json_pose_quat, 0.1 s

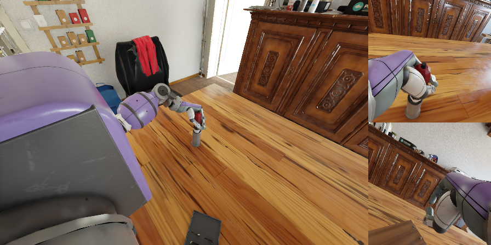R 540 -350 303, 52 13 -85, 85 0 52, 2, tips 18 34 107, 18 59 108, 6 43 74, -10 41 66. L 476 374 133, -1 -71 -71, -100 0 2, 0, tips 15 -41 123, 25 -47 124, 6 -45 120, -11 -44 55. Base. Head 52 42. Camera 138 66 562, 46 59 -67, 79 -62 0
{"right": {"position": [0.540, -0.350, 0.303], "rotation": [0.148, 0.668, 0.691, 0.234], "gripper": 0.002, "thumb": [0.018, 0.034, 0.107], "index": [0.018, 0.059, 0.108], "middle": [0.006, 0.043, 0.074], "ring": [-0.010, 0.041, 0.066]}, "left": {"position": [0.476, 0.374, 0.133], "rotation": [0.278, 0.658, -0.649, 0.263], "gripper": 0.000, "thumb": [0.015, -0.041, 0.123], "index": [0.025, -0.047, 0.124], "middle": [0.006, -0.045, 0.120], "ring": [-0.011, -0.044, 0.055]}, "base": [0.000, 0.000, 0.000], "head": [0.904, 0.728]}

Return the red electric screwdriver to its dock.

{"right": {"position": [0.539, -0.350, 0.303]}, "left": {"position": [0.475, 0.374, 0.131], "rotation": [0.280, 0.657, -0.651, 0.258], "thumb": [0.010, -0.068, 0.110], "index": [0.022, -0.042, 0.122], "middle": [0.004, -0.031, 0.108], "ring": [-0.010, -0.044, 0.056]}, "head": [0.902, 0.728]}
